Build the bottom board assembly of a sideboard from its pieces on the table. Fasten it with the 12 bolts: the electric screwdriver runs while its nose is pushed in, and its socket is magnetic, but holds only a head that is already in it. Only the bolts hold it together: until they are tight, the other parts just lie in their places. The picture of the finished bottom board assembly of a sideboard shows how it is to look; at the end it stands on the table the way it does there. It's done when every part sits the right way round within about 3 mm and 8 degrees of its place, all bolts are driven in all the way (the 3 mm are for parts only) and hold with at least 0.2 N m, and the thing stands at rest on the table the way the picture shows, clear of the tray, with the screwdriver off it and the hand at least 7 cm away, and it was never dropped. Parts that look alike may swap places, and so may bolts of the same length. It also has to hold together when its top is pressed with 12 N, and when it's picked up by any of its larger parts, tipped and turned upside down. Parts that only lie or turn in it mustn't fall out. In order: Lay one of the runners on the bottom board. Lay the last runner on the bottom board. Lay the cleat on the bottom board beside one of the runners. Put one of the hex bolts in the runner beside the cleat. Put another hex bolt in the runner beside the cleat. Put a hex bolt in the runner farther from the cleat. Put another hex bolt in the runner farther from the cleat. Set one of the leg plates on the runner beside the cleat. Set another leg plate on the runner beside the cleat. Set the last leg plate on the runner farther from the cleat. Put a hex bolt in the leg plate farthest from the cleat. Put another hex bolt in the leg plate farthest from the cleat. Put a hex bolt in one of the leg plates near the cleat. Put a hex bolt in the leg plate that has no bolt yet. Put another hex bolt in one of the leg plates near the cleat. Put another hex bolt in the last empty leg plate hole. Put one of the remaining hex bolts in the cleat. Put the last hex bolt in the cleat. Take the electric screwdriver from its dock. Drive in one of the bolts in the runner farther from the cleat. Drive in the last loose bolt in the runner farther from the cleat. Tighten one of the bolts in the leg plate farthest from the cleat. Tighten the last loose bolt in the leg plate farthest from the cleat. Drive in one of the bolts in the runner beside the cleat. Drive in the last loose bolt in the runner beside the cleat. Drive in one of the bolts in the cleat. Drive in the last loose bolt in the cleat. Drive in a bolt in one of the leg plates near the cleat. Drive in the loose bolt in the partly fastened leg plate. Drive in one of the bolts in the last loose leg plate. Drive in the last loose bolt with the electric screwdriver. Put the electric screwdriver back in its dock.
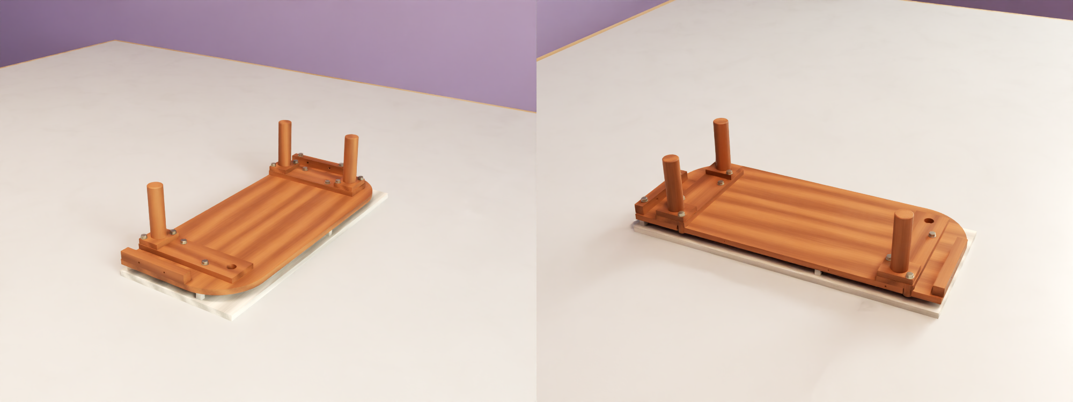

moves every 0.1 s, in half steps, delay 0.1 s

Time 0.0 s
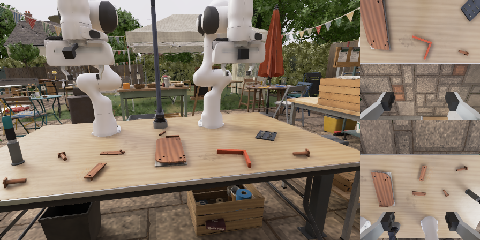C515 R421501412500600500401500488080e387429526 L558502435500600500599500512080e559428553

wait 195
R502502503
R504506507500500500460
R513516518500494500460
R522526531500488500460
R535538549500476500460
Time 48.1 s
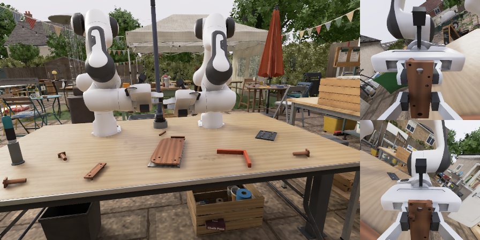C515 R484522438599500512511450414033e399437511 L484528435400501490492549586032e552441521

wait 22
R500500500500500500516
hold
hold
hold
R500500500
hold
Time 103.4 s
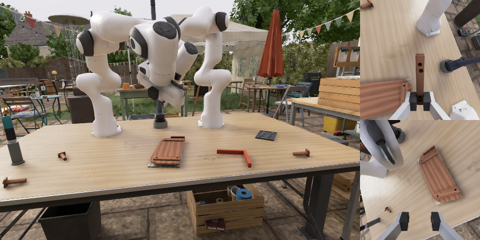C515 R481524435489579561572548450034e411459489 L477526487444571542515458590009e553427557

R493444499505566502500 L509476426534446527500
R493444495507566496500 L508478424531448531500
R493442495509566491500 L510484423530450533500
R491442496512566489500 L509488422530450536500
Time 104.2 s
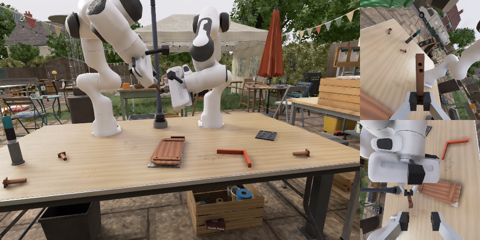C515 R477501434550568554510557419034e394438507 L481518455402521507488421560009e551431542

R474502490521550472500 L512518431512474525500
R475520491523548467500 L509518447507482517500
R478538494525546463500 L507514464505490509500
R483548494526544460500 L501508481502496503500
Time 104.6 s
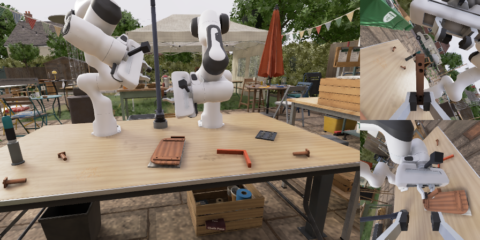C515 R473500432579548539493569428034e389433516 L484520441401502489493414550009e547436531

R488554495526540460500 L499504494
R493558495525534459500 L499502498
R501552497521526463500
R511546499516516471500
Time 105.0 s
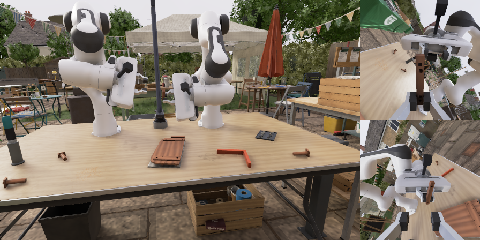C515 R470510431597517520497583444034e387433514 L484521438401500487493413549009e546437529

R519532501507508480500
R519524501503504489500
R517510502
R513504502
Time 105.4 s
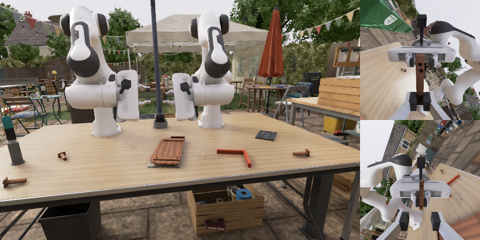C515 R473518431599500513506586450034e388437507 L484522438401501488493413549009e546437529

hold
hold
hold
hold
hold
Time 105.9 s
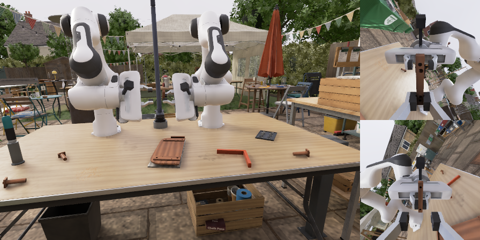C515 R475518432599500512506586450034e388437507 L484522438401501488493413549009e546437529

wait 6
R503500501
R507502501502500499488
R517502502
R528502505500502500500
R536500507
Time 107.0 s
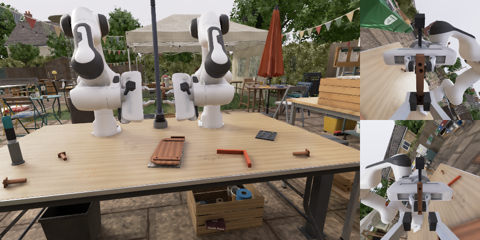C515 R477518432599500512506587451022e389438506 L484522438401501488493413549009e546437529

R537502504
R531502501
R524500502
R514498501
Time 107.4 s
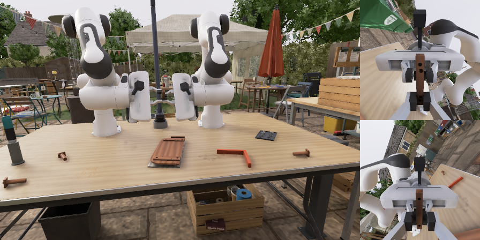C515 R484519433599500512506587450022e391439505 L484522438401501488493413549009e546437529

R507500501
R504500500
hold
hold
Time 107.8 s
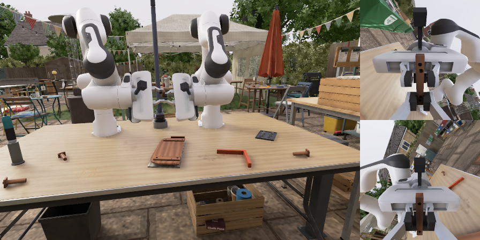C515 R486518433599500512506587450022e392439505 L484522438401501488493413549009e546437529

R498500501500500500478
hold
hold
hold
hold
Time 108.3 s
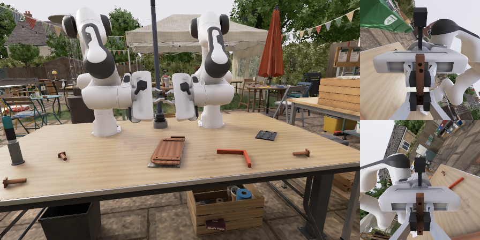C515 R486518433599500512506587450010e392439505 L484522438401501488493413549009e546437529

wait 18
L500500500500500500516
hold
hold
hold
hold
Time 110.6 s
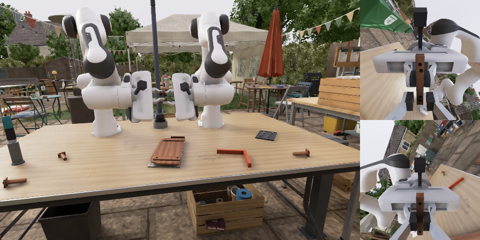C515 R486518433599500512506587450009e392439505 L484522438401500488493413549025e546437529

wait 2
R499500498 L503500501
R497500499 L508500502
R493504499 L522498502
R492508498497500504500 L536496503497500499500
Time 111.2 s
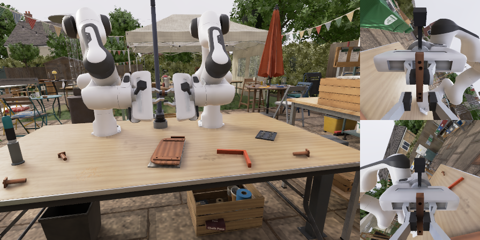C515 R485518433599500512506587450009e391439505 L485522439401501488493413549025e547437529

R491520496494500510500 L551494506491502496500
R495532496487500519500 L558494509483506494500
R501548497481498531500 L557490507469508490500
R505558497475494541500 L551490508459512484500
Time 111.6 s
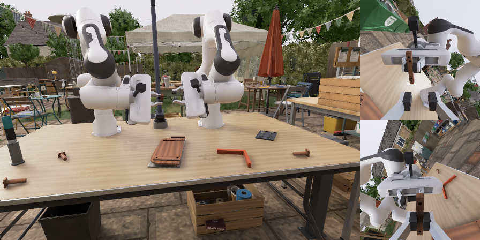C515 R484524432599510511498583445009e392439505 L495520440401503490492418557025e550436531

R509564495468492550500 L544490510448516481500
R509566495465490556500 L542494509443518479500
R510566497466486558500 L541496507440520479500
R509566495467484560500 L539496508440522479500
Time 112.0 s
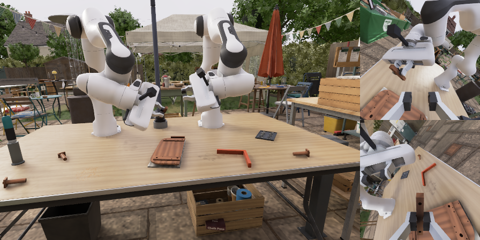C515 R485537431588546512476564427009e396439506 L505519442401514497490447584025e554434534

R507566496469482559500 L537498509442524478500
R507564496469480559500 L537498509443524479500
R509564495472476560500 L539496508441526480500
R509564495476474559500 L539500508443528479500
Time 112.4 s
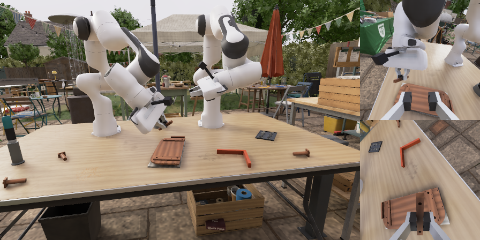C515 R486551430560580508468534412009e403442505 L513518444404529504501488599025e556432537

R507564496479472560500 L538498506443530479500
R504564495482472558500e571534504 L538500506443532479500
R505564497485474552500 L539500508445534480500
R504562495488478544500 L539502508447534479500
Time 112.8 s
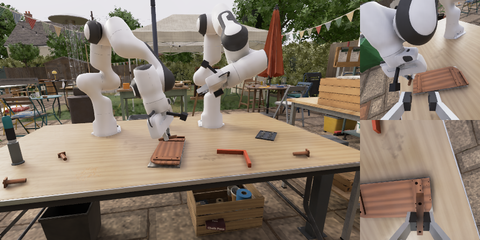C515 R487564429522598504478509403009e416448504 L521518445411545509524529593025e558431541

R503560496491484533500 L537502509447536479500
R503554498496490521500 L539502508447540479500
R502544499499496510500 L539504508449542478500
R502532499 L540504505451544477500
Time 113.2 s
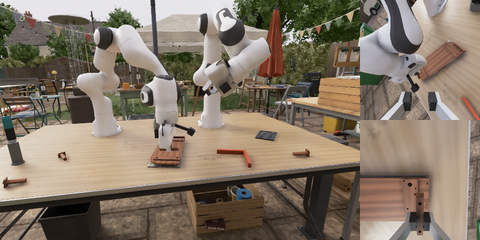C515 R488575428501600501487501401009e426456503 L529519447422562511553555565025e560430546

R502518499 L538504506451544477500
R500508500 L538504506452546476500
L539504508457548476500
L538504506461550476500
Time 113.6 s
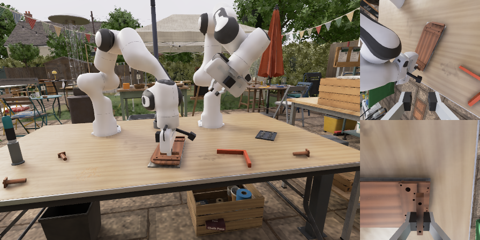C515 R488578428501600501487501401009e428459502 L538519448437577510577560522025e561428551

L538506506463550475500
L538506506465550474500
L538506506467552475500
L538506506471554473500
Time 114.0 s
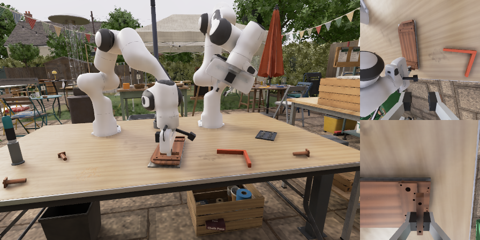C515 R488579428501600501487501401009e428459502 L546520450456589507586545476025e562427556

L538510506475556473500
L538508506477556472500
L539512508480558472500
L538512506483558473500e511500515
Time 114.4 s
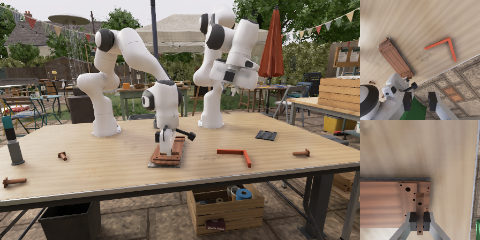C515 R488579428501600501487501401009e428459502 L554522451477597504574521436025e563427559

L540516505487552473500
L538516506491546475500
L536516507494536481500
L529514507496524489500
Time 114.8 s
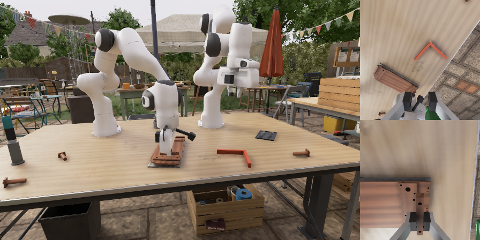C515 R488579428501600501487501401009e428459502 L562525452496600501547503412025e565427562

L519510505499512494500
L511506503
hold
hold
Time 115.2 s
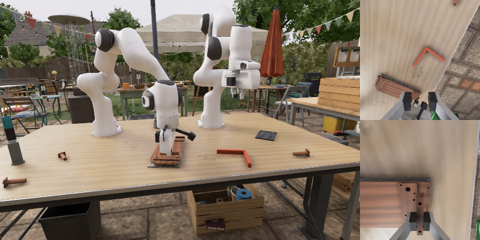C515 R488579428501600501487501401009e428459502 L565527453500600500539500408025e565427562

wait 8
R499502498
R500506496
R499512489
R497518483
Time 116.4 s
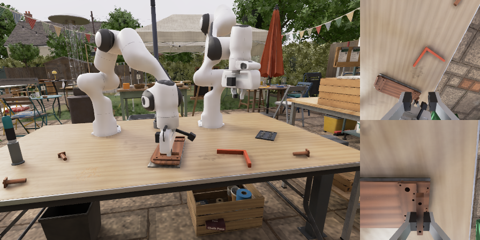C515 R488579427501600501487501401009e428460502 L565527453500600500540500408025e565427562

R496522481
R499524487
R502520495500500500500
R501512497
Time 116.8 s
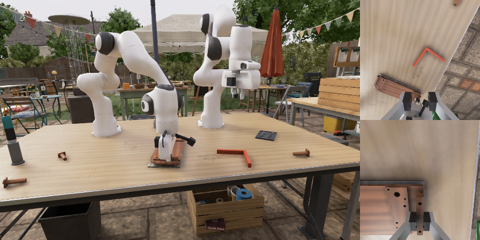C515 R488583424500600501487501401009e429463499 L565527453500600500540500408025e565427562

R499508498
R500506500
R500504500
R500502500
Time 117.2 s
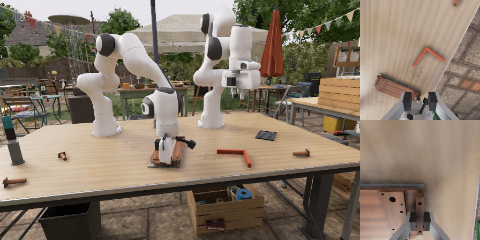C515 R488586424500600501487501401009e430465498 L565527453500600500540500408025e565427562

hold
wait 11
R500502500498500501500
hold
R500504500
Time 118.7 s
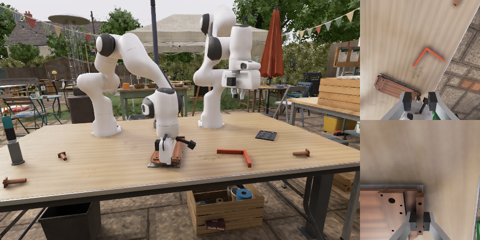C515 R488586424500600500487500401009e430465498 L565527453500600500540500408025e565427562

R500504500
hold
R499504503
R499506503
hold
R500504500
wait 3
R502504499
hold
hold
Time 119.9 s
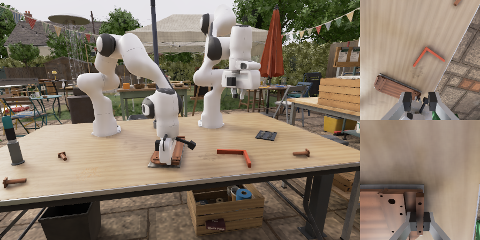C515 R488586424500600500487500401009e430465498 L565527453500600500540500408025e565427562

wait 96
R500502500
R500502500500500500514
R500500500500500500506
hold
R500498500
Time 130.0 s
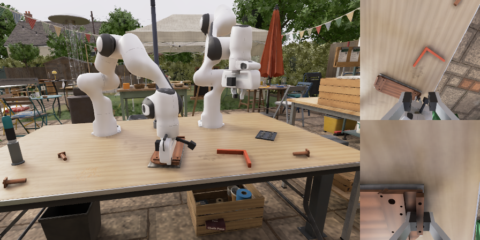C515 R488586424500600500487500401013e430465498 L565527453500600500540500408025e565427562

hold
R500496500 L504502503499500498500
R500496500 L506504503
R500496500 Le490500503
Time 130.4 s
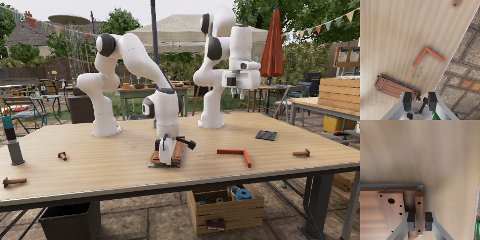C515 R488586424500600500487500401015e430465498 L566527453500600500540500408025e565427562

L503502501e480498502
Le477498499
Le478500501
Le478500501
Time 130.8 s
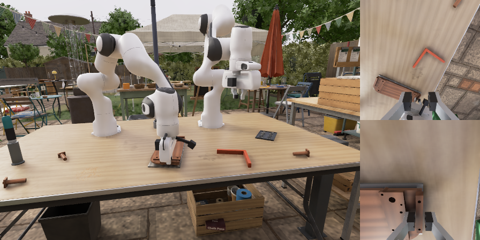C515 R488586424500600500487500401015e430465498 L566528454500600499540499408025e562427562

Le478500501
Le478500501
Le478500501
Le475500500
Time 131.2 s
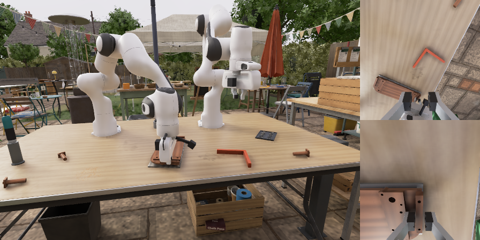C515 R488586424500600500487500401015e430465498 L566528454500600499540499408025e557427562

Le475502500
Le475502500
Le472502500
Le470504501
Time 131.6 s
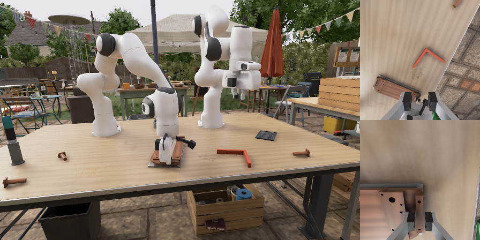C515 R488585424500600500487500401015e430465498 L566528454500600499540499408025e552427562

Le468504500
Le465506499
Le461506499
Le455508498
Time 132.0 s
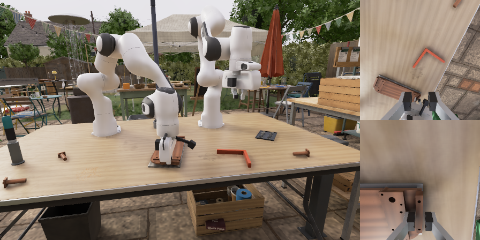C515 R488585424500600500487500401015e430465498 L566528454500600499540499408025e546428561

L500498500e451512498
Le445514496
Le440520495
Le433524492
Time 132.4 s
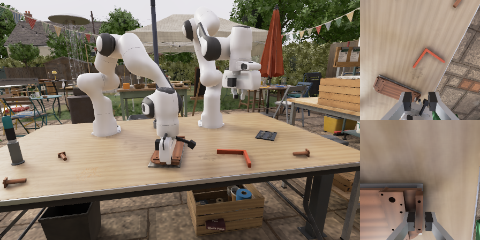C515 R488585424500600500487500401015e430465498 L566528454501600500540499408025e536430560

R500498500 L501500502498498501475e432528493
R500490500 L515508510496492500500
R497478502 L531516522493482499500e473512506
R488466502 L543522531491466500500
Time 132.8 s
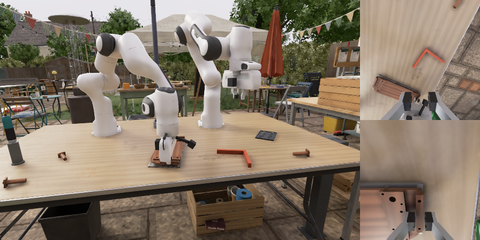C515 R488585424500600500487500401015e430464499 L567528455501600498541498409022e524435559

R476458502 L546524534491454500500
R460454502 L550526536490444503500e479512503
R446452505 L547524535491438505500
R432452506 L544522537491434505500
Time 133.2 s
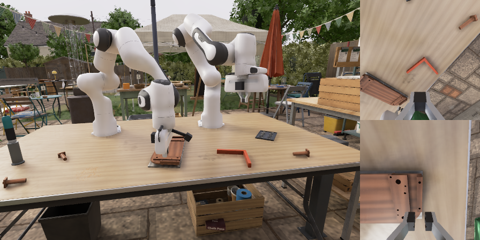C515 R483577425500600500487500401015e425457501 L577533461501600492567494426000e520437560

R425454505 L542522538491432505500e477514499
R421454506501502502500 L543522540492434507500
R424454508 L542522538493434508500e483512491
R424454508 L540522539493434508500
